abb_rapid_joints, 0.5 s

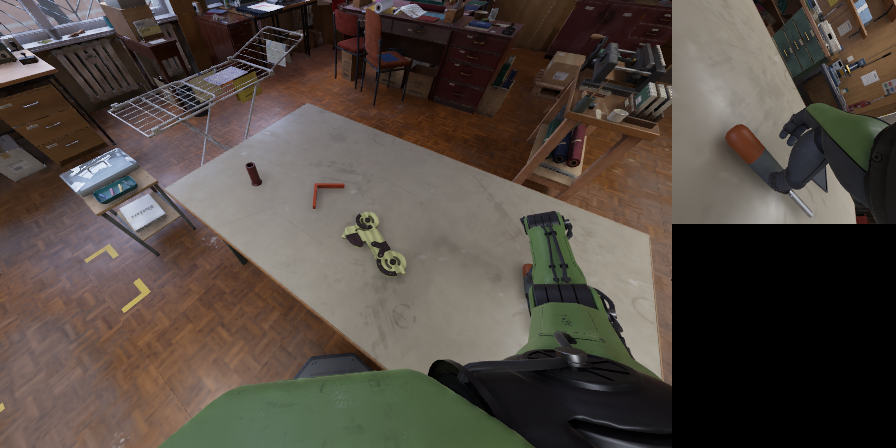R joints 25 46 43 -92 76, 326 -661 811, -33 10 -94, -37 -93 3, 54, tips 15 13 124, 24 85 126, 6 80 125, -10 40 66. Torso joints 725. Base. Head -5 54. Camera 123 -6 1471, 59 -5 -81, -9 -100 0
MoveAbsJ [24.6,46.1,43.1,-91.5,75.9], vmax, fine, tool0;
g_MoveTo 54.3;
Set_thumb [14.7,13.2,124.2];
Set_index [24.3,84.6,125.6];
Set_middle [6.0,80.2,125.3];
Set_ring [-9.8,40.1,65.6];
Set_torso [725.4];
Set_base [0.0,0.0,0.0];
Set_head [-4.9,53.9];

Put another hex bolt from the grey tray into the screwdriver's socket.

MoveAbsJ [18.5,49.6,48.0,-78.6,63.4], vmax, fine, tool0;
g_MoveTo 52.5;
Set_thumb [15.4,12.6,124.1];
Set_index [23.3,80.6,125.6];
Set_middle [6.0,80.4,125.3];
Set_ring [-9.8,40.0,65.8];
